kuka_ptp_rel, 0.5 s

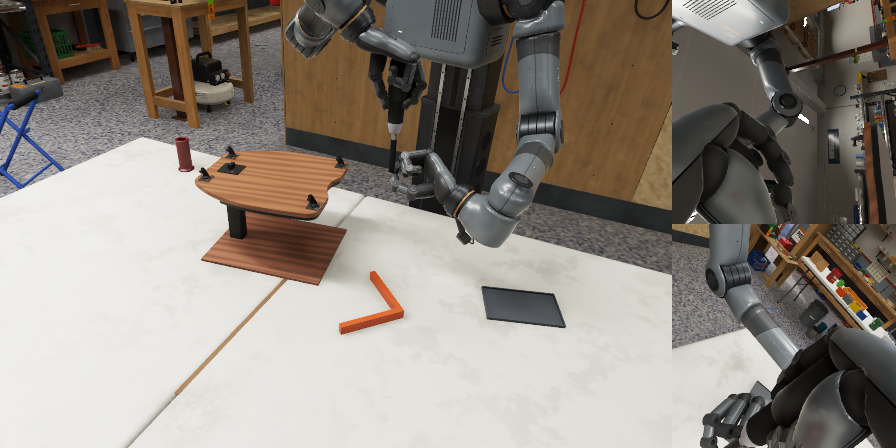R joints 66 7 -34 80 90 -96 -52, 484 165 1137, -5 11 -99, -60 79 12, 20, tips 11 28 123, 25 65 124, 6 64 124, -14 43 56. L joints 6 19 12 86 125 -100 -140, 487 167 989, 50 -86 -9, 69 45 -57, 0, tips 18 -39 107, 24 -51 109, 6 -44 67, -13 -42 59. Torso joints 741. Base. Camera 1198 638 1406, -64 -55 -54, -66 75 2

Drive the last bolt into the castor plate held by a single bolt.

R: PTP_REL {A1 -0.54, A2 0.55, A3 0.17, A4 1.09, A5 0.15, A6 -0.31, A7 0.35}
R: GRIP(4.9)
L: PTP_REL {A1 0.01, A2 0.02, A3 0.04, A4 -0.07, A5 0.04, A6 -0.07, A7 -0.02}
